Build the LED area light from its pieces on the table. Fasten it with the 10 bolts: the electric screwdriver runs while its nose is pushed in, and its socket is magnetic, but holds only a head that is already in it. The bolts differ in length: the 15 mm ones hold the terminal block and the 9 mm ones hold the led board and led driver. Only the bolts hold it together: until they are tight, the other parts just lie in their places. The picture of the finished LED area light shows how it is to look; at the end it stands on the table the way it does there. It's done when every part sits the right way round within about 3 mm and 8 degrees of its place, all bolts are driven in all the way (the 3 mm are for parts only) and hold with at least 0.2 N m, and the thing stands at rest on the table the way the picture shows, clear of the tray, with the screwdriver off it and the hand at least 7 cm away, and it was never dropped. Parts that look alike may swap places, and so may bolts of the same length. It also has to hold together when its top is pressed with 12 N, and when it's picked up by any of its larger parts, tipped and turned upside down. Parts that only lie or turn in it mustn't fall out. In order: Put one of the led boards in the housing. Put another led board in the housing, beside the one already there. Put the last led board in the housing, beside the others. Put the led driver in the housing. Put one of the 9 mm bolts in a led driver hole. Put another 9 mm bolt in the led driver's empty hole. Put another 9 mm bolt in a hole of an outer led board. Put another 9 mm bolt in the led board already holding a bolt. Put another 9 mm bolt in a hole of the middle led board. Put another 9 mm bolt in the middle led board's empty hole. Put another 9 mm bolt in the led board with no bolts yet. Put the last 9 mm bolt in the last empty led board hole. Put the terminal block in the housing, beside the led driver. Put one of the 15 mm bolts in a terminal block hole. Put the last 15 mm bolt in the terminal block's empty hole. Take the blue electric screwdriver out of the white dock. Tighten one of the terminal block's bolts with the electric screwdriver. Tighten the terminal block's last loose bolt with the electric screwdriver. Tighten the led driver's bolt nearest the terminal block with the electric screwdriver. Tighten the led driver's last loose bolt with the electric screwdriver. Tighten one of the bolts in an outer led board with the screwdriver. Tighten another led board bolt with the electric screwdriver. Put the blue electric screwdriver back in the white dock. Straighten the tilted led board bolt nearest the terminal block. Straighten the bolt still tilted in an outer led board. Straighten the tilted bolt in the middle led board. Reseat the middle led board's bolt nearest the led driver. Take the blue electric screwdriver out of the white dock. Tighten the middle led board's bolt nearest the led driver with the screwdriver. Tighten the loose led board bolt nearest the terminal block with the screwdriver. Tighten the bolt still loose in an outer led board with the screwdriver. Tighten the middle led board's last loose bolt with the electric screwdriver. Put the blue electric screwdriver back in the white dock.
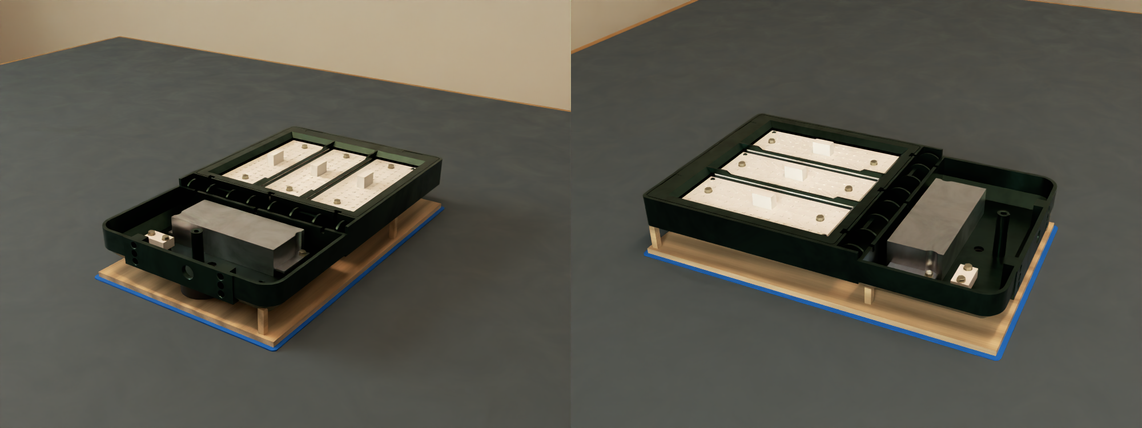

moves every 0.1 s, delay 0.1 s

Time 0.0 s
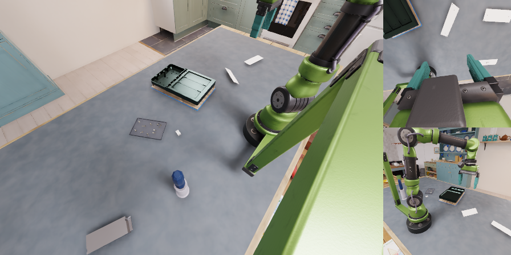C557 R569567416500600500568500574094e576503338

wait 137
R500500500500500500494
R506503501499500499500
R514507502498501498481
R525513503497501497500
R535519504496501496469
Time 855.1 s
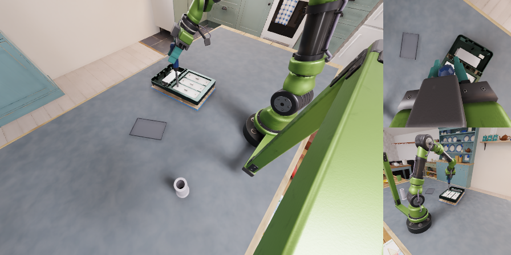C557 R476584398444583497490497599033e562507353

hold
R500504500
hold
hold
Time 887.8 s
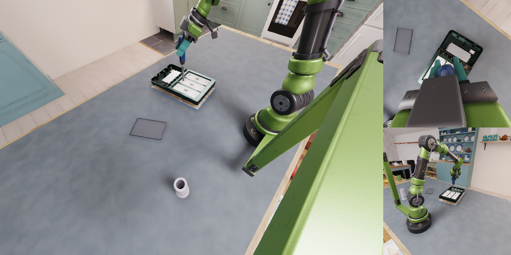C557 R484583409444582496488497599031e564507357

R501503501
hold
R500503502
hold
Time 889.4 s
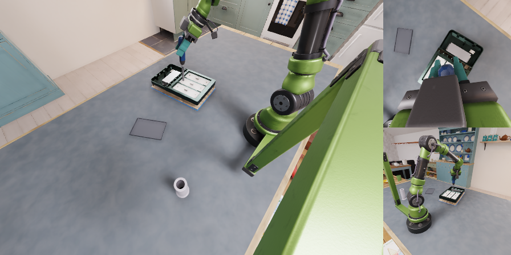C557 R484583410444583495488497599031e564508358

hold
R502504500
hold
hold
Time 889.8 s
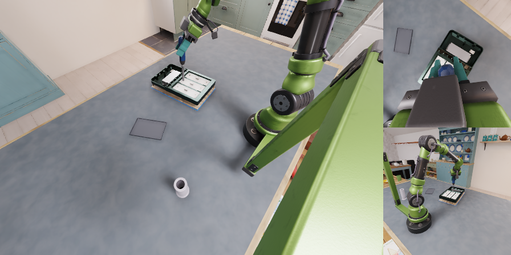C557 R484583409443582495488497599031e564507357

hold
hold
hold
hold
hold
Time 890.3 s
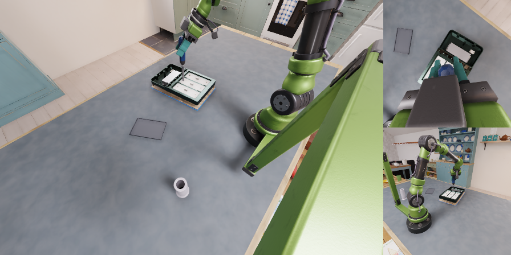C557 R484583409443582496488497599031e564507357

hold
hold
hold
hold
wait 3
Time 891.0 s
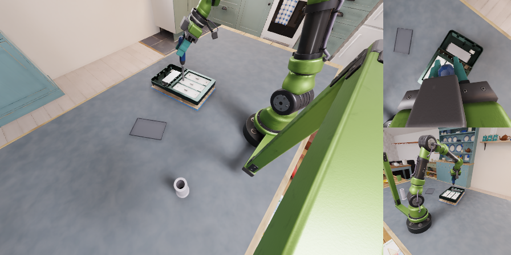C557 R484583409443582496488497599031e564507357

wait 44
R501503500
R501502500
R501501500
R501501500
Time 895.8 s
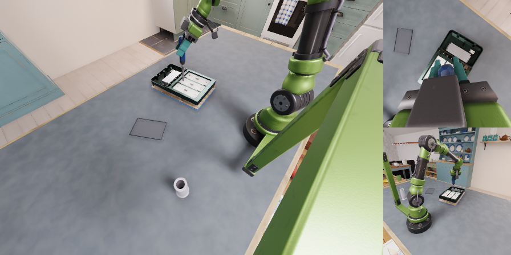C557 R484583409443582496488497599031e564507357

R501501500
hold
hold
R501501501
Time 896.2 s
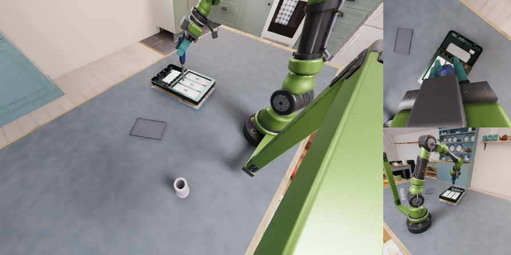C557 R484582409443582496488497599031e564507357

hold
hold
R502501501
hold
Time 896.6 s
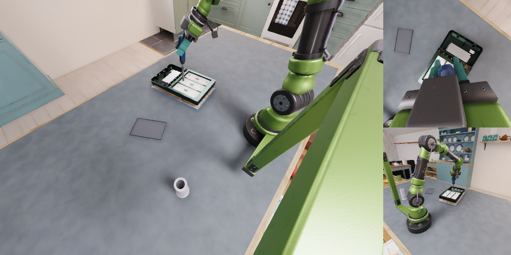C557 R484582409443582495488497599031e564507357

R502500501
hold
hold
R501500500
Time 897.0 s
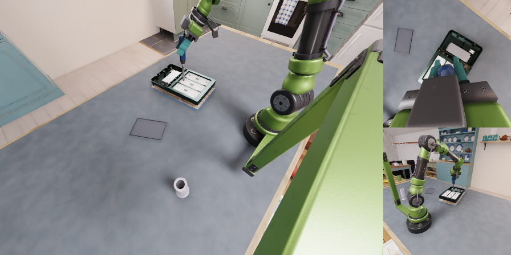C557 R484582410444582495488497599031e564507357

hold
R500500500
R500501500
hold
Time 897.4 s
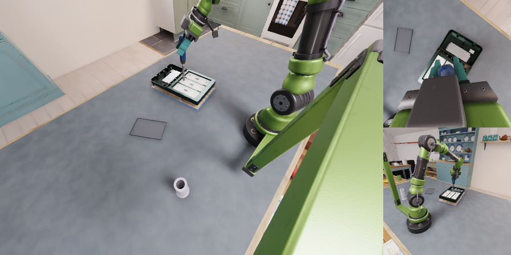C557 R484582410444583496488497599031e564507357

R500501500
hold
hold
hold
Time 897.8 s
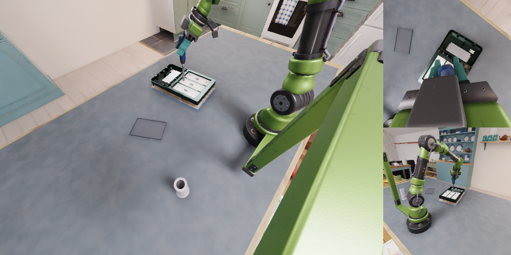C557 R484582410444583495488497599031e564507357

hold
hold
hold
hold
hold
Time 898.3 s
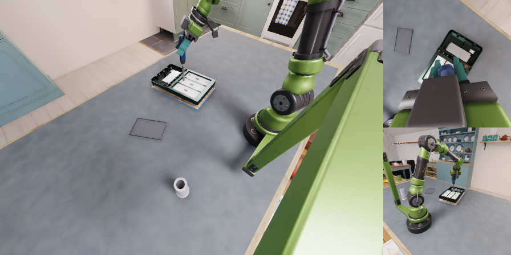C557 R484582410444583495488497599031e564507357

hold
hold
hold
hold
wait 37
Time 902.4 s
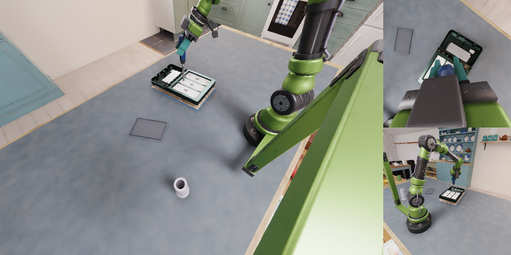C557 R484582410444583495488497599031e564507357

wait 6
R500501500
R500502500
hold
R500502501
R500502501
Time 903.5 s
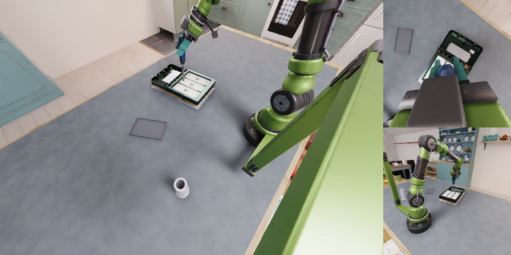C557 R484582409444582495488497599031e564507357

hold
hold
hold
hold
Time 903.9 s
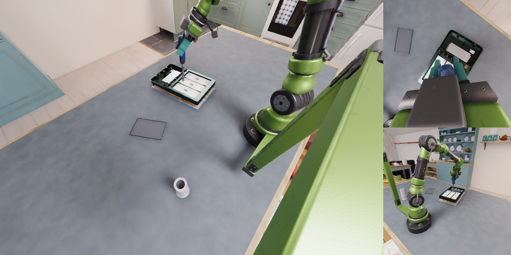C557 R484582410444583495488497599031e564507357

hold
hold
hold
hold
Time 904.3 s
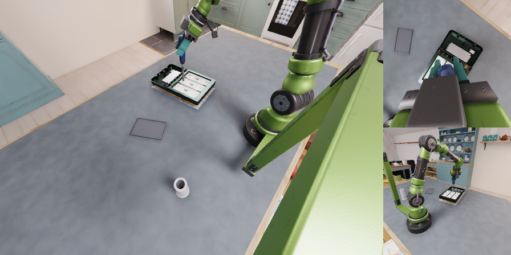C557 R484582410444583495488497599031e564507357

hold
hold
hold
hold
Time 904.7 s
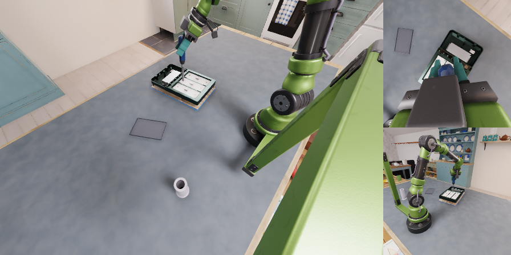C557 R484582409444583495487497599031e564508357

hold
hold
hold
hold
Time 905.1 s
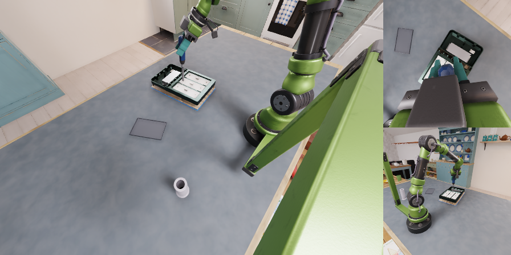C557 R484582409444583495487497599031e564508357

hold
hold
hold
hold
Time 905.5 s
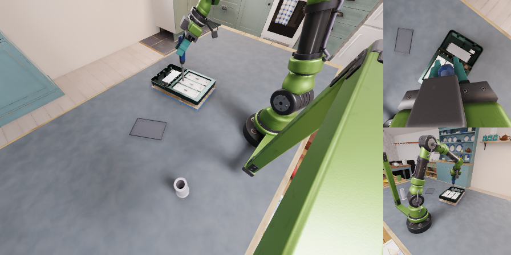C557 R484582409444583495487497599031e564508357

hold
hold
hold
hold
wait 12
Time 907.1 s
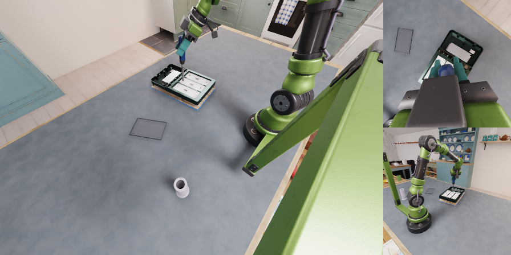C557 R484582409444583495487497599031e564508357

hold
hold
hold
hold
hold
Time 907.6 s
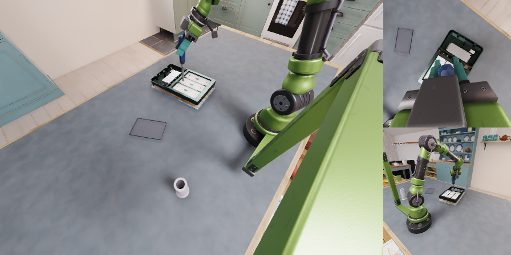C557 R484582409444583495487497599031e564508357

hold
hold
hold
hold
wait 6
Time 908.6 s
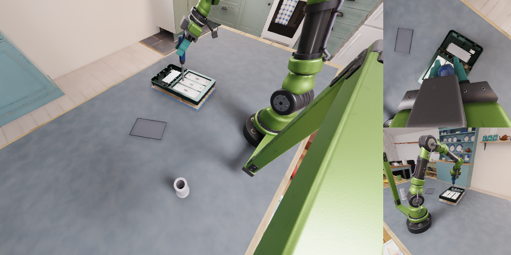C557 R484582409444583495487497599031e564508357

hold
hold
hold
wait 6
R500501500
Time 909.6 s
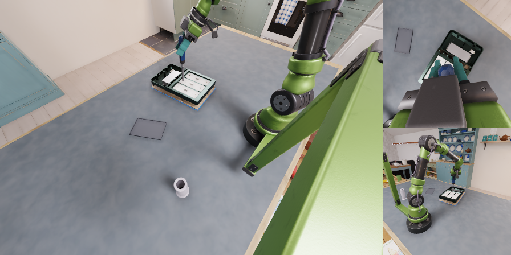C557 R484582409444583495487497599031e564508357

R500500500
R500499500
R500498500
R500497500
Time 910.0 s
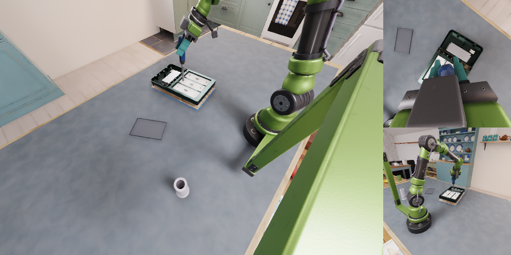C557 R484582409444583495487497599031e564507357

R500495501
R499492501
R497491500
R495490499
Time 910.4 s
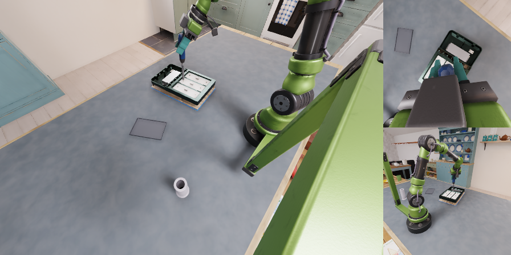C557 R484580410445583496487497599031e564507357

R495491500
R497494500
hold
hold
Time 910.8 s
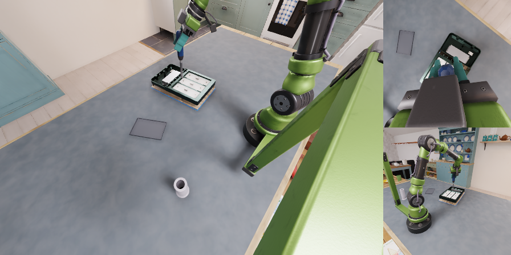C557 R482578410445583496488497599031e563507356

hold
hold
hold
hold
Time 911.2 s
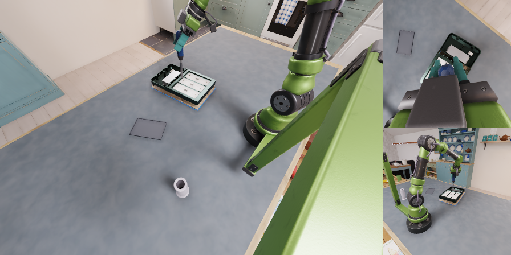C557 R482578409444583496487497599031e563507356

hold
hold
hold
hold
